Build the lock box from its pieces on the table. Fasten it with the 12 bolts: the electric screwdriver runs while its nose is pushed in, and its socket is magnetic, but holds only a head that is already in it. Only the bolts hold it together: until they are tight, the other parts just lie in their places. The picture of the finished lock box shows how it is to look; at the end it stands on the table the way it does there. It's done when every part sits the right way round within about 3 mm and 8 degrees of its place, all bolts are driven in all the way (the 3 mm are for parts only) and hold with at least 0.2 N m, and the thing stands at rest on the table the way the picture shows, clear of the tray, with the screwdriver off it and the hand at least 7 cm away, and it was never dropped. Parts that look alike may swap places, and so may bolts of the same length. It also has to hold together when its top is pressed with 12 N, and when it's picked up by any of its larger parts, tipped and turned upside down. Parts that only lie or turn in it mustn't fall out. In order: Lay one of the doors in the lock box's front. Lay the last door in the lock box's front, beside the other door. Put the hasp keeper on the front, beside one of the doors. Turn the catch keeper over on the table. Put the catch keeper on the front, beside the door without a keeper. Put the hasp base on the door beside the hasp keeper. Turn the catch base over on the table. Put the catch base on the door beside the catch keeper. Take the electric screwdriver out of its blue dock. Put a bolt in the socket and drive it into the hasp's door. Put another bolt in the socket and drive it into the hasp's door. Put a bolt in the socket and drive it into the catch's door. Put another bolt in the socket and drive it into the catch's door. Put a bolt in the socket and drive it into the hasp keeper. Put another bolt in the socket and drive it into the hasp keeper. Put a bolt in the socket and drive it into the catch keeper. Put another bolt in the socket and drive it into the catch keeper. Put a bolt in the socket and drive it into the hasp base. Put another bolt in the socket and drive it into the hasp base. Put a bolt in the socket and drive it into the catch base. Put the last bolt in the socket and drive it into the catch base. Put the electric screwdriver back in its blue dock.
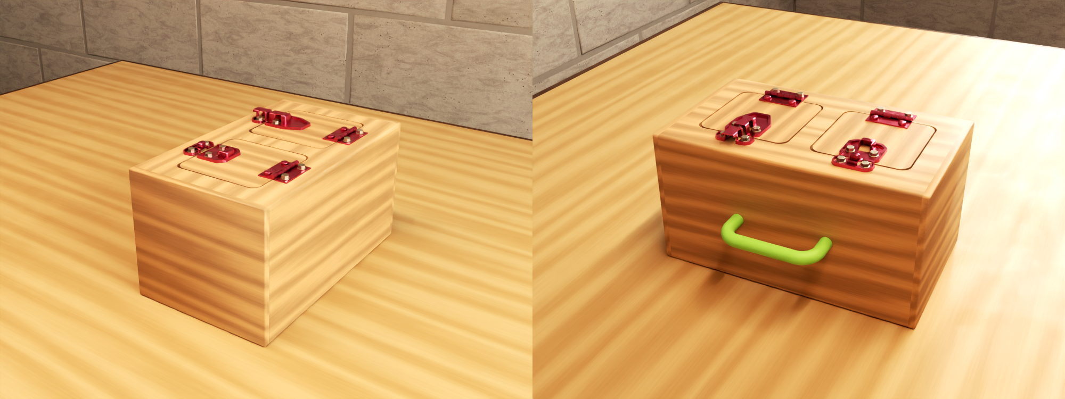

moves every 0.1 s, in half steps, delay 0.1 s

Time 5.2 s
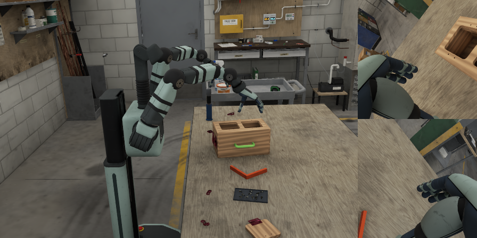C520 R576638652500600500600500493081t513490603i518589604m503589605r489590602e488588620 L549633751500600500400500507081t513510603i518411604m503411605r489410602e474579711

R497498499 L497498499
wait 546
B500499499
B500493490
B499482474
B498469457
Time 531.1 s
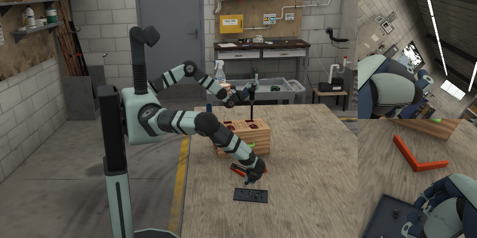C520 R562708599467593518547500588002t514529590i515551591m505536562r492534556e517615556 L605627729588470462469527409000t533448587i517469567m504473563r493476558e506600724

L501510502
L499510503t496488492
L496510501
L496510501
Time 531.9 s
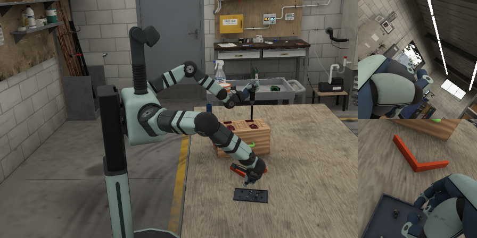C520 R562708599467593518547500588002t514529590i515551591m505536562r492534556e517616556 L606628729588471462469527409000t532447586i516469567m504473563r493476558e506600724

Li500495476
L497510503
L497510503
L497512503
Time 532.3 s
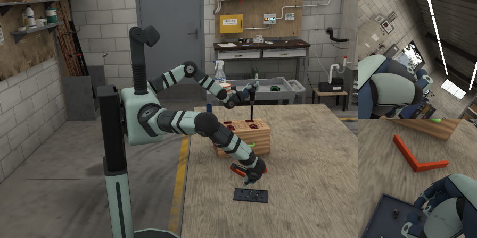C520 R562708599467593518547500588002t514529590i515551591m505536562r492534556e517616556 L606628729588471462469527409000t532447586i517469567m504473563r493476558e506600724

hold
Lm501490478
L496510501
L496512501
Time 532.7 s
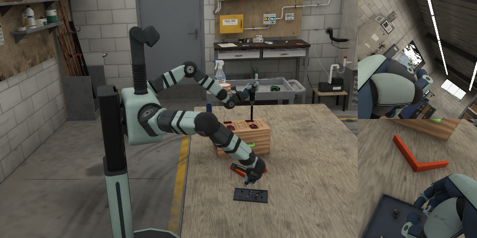C520 R562708599467593518547500588002t514529590i515551591m505536562r492534556e517616556 L606629729588471462469527409000t532447586i517469567m505473563r493476558e506601724

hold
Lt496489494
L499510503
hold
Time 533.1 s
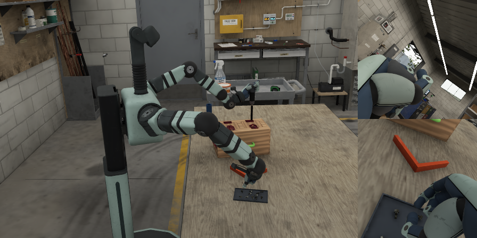C520 R562708599467593518547500588002t514529590i515551591m505536562r492534556e517616556 L606629729588471462469527409000t532447587i517469567m505473563r493476558e506601724

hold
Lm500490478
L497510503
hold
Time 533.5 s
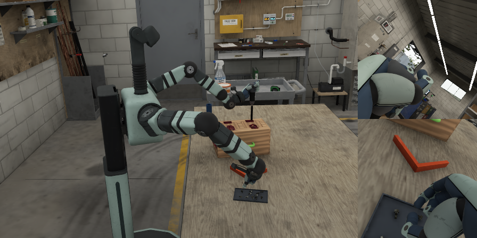C520 R562708599467593518547500588002t514529590i515551591m505536562r492534556e517616556 L606629729588471462469527409000t532448587i517469567m505473563r493476558e506601724

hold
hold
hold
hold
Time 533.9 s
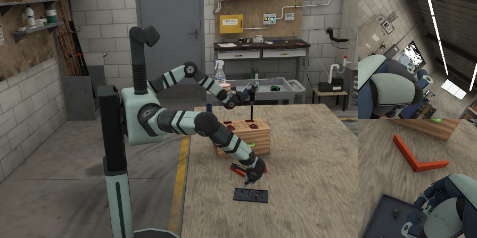C520 R562708599467593518547500588002t514529590i515551591m505536562r492534556e517616556 L606629729588471462470527409000t532448587i517469567m505473563r493476558e506601724

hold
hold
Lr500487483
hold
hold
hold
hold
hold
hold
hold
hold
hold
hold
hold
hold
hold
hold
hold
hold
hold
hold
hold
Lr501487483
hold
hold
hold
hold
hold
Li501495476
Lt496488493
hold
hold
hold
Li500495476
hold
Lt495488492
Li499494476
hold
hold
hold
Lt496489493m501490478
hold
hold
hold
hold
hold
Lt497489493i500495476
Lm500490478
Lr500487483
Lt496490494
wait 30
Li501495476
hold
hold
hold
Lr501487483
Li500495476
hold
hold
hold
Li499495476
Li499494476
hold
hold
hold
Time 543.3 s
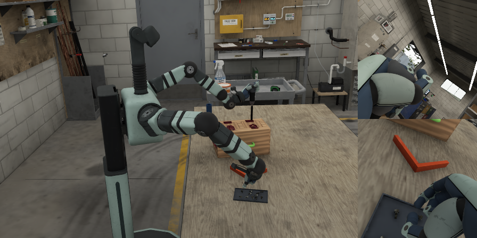C520 R562708599467593518547500588002t514529590i515551591m505536562r492534556e517616556 L606629729588471462469527409000t532447586i517469567m505473563r493476558e506601724

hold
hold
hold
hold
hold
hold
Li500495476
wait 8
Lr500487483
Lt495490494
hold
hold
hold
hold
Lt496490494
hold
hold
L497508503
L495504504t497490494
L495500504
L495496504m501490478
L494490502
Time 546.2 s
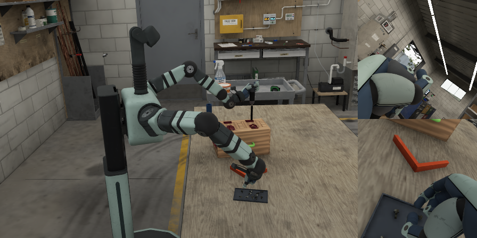C520 R562708599467593517547500588002t514529590i515551591m505536562r492534556e517616556 L605628729588471462469527409000t532447586i517469567m505473563r493476558e506600724

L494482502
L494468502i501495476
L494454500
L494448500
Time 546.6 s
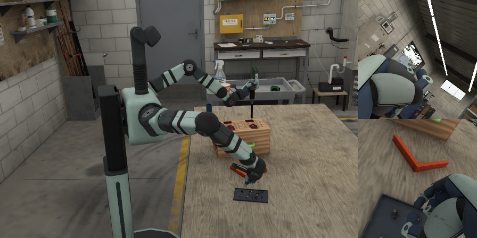C520 R563708599467593517547500588002t514529590i515551591m505536562r492534556e517615556 L605623729588470462469526409000t532447586i517469567m505473563r493476558e504596725

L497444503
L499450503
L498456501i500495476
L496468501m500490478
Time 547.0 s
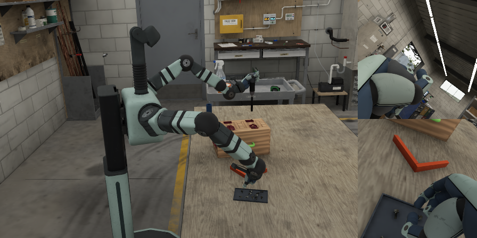C520 R562708599467593517547500588002t514529590i515551591m505536562r492534556e517615556 L605613729587470462469527409000t532447586i517469567m505473563r493476558e501591724

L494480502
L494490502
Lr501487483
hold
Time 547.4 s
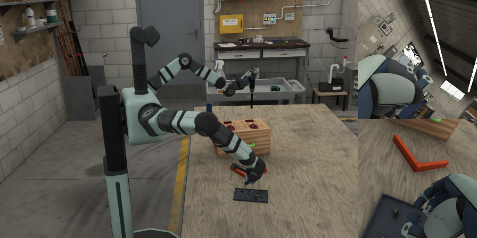C520 R562708599467593517547500588002t514529590i515551591m505536562r492534556e517615556 L605611729587470462469527409000t532447586i517469567m504473563r493476558e500589725

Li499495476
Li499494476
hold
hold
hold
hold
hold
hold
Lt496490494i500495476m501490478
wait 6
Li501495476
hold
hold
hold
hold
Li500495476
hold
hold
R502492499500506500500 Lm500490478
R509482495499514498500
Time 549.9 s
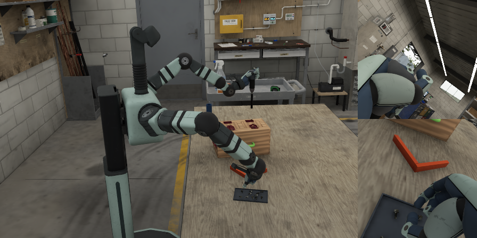C520 R562708599467593517547500588002t514529590i515551591m505536562r492534556e517615556 L605611729587470462469527409000t532447586i517469567m505473563r493476558e500589725

R521466489499526498500
R536454482499540496500 Li499495476
R539450478497552497500 Li499494476
R533454478497562497500
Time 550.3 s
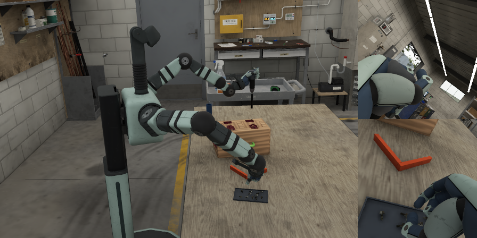C520 R568702597472593523562500578002t514529590i515551591m505536562r492534556e513613552 L605611729587470462469527409000t532447586i517469567m504473563r493476558e500589725

R511474488495566497500
R484502501494568496500e449520460
R460532513494566496500
R444556521495562497500
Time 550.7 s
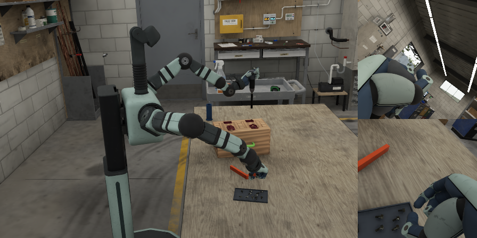C520 R570699595489595530594500535002t514529590i515551591m505536562r492534556e499616542 L605611729587470462469527409000t532447586i516469567m504473563r493476558e500589724

R442562522496554499500 Li500495476
R453554518496542499500
R468540513497528499500
R484526508497514499500 Lm501490478
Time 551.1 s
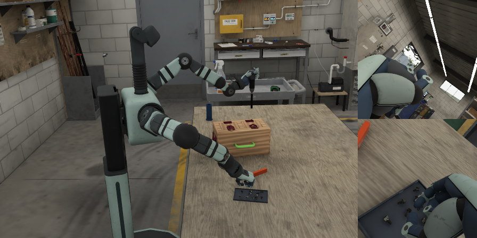C520 R560711599500595530600500500002t514529590i515551591m505536562r492534556e500621542 L605611729587470462469527409000t532447586i516469567m504473563r493476558e500589725

R492512503
hold
hold
Li501495476
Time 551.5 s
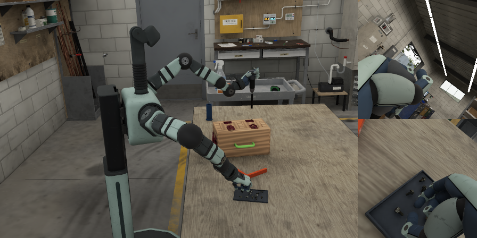C520 R559714600501596529600500496002t514529590i515551591m505536562r492534556e502621543 L605611729587470462469527409000t532447586i517469567m505473563r493476558e500589725

hold
hold
hold
hold
hold
Li500495476
hold
hold
hold
hold
Li499494476
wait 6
Li500495476
hold
hold
hold
Lm500490478
hold
hold
Li501495476
hold
hold
hold
hold
Li500495476
hold
hold
hold
hold
Li500494476
hold
hold
hold
hold
Lm501490479
hold
Li499495476
hold
hold
hold
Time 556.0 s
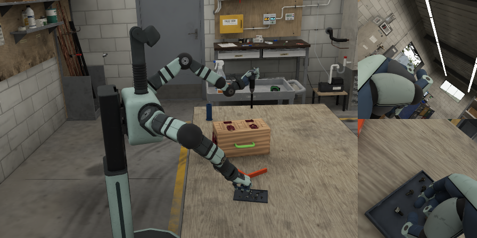C520 R559714600501596529600500496002t514529590i515551591m505536562r492534556e502621543 L605611729587470462469527409000t532447586i517469567m505473563r493476558e500589725

hold
hold
Li500495476
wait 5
R499502503
R500506506500496500500
R499512511
R499516511500496500500
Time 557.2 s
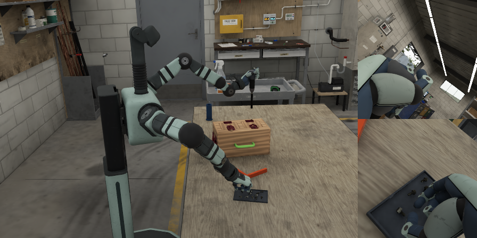C520 R560716601501596529600500498002t514529590i515551591m505536562r492534556e504621544 L605611729587470462469527409000t532447586i517469567m505473563r493476558e500589725

R499518509500496500500
R497518505
R499514503501498497500
R499508503 Li501495476r502487483
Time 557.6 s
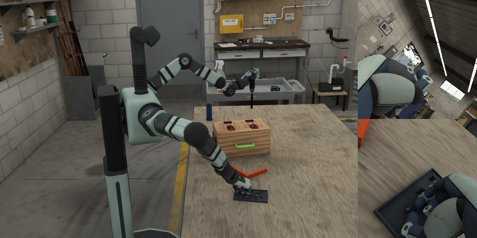C520 R560719602500596529600500500002t514529590i515551591m505536562r492534556e507621546 L605611729587470462469527409000t532447586i517469567m505473563r493476558e500589725

R496504501500500500500
R496502499
Rt500499501
R497502499
Ri500499501 Li500495476r501487483
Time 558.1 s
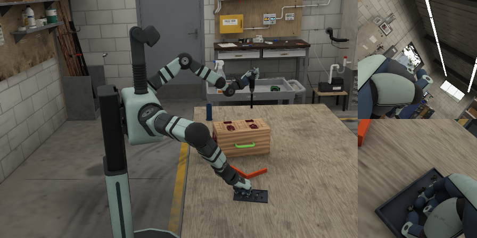C520 R560720602500596529600500500002t514529590i515551591m505536562r492534556e508622547 L605611729587470462469527409000t532447586i517469567m505473563r493476558e500589725

Lm500490478
Rt500499502
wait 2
Rt500500501i500499500
Rt500501500i500498499 Li499495476
Rt501504498i501495498m500500498r500500498 Li499494476
Rt501507497i502493497m500500497 Lr500487482
